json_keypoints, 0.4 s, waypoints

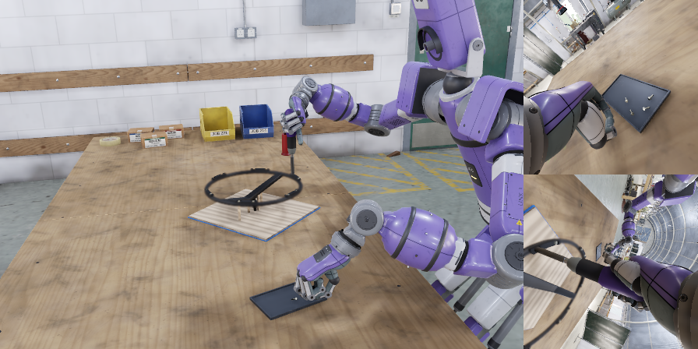R 512 -336 252, 86 29 -41, -35 93 -7, 0, tips 65 96 79, 21 39 84, 5 30 70, -12 25 54. L 543 272 24, 1 0 -100, -100 1 -1, 0, tips 17 -41 106, 19 -50 107, 7 -45 63, -10 -43 56. Base. Camera 775 1213 646, -13 -94 -32, -99 15 -4
{"right": {"points": [408.9, -371.1, 301.3, 515.9, -345.2, 252.5, 508.9, -326.5, 251.2], "thumb": [65.3, 95.6, 79.1], "index": [21.1, 38.8, 84.3], "middle": [4.7, 30.0, 70.0], "ring": [-11.7, 25.2, 53.7]}, "left": {"points": [542.3, 271.6, 143.8, 532.9, 272.2, 23.7, 552.9, 272.0, 23.8], "thumb": [17.4, -40.6, 106.2], "index": [19.3, -50.3, 107.3], "middle": [6.8, -44.7, 62.7], "ring": [-10.2, -42.9, 55.6]}, "base": [0.0, 0.0, 0.000]}

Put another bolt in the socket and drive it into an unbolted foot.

{"right": {"points": [409.4, -370.9, 298.3, 516.8, -344.6, 250.7, 509.8, -325.9, 249.3], "thumb": [64.0, 95.7, 79.8], "index": [21.0, 38.0, 78.0], "middle": [4.8, 32.7, 62.9], "ring": [-11.0, 28.8, 50.6]}, "left": {"points": [544.3, 270.4, 146.8, 534.8, 270.7, 26.7, 554.9, 271.3, 26.9], "thumb": [18.4, -47.6, 101.2], "index": [20.3, -44.3, 102.3], "middle": [6.8, -44.7, 64.7], "ring": [-10.2, -41.9, 57.6]}, "base": [0.0, 0.1, 0.000]}
